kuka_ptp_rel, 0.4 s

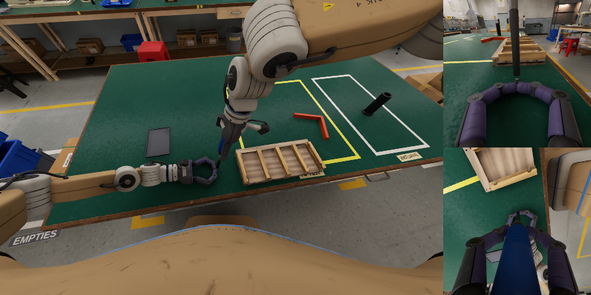R joints 115 1 -105 101 -60 18 23, 338 -5 145, -2 18 -98, -98 17 5, 24, tips 0 -20 146, 0 21 146. L joints 40 39 -89 93 0 21 129, 333 17 8, 17 -97 -19, -99 -17 0, 0, tips 0 7 129, 0 -6 130. Torso joints 436. Base. Head 0 57. Camera 97 2 531, 54 0 -84, 0 -100 0

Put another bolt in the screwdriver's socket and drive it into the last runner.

R: PTP_REL {A1 -0.51, A2 -0.21, A3 -0.29, A4 -0.21, A5 0.18, A6 -0.48, A7 -0.14}
R: GRIP(9.2)
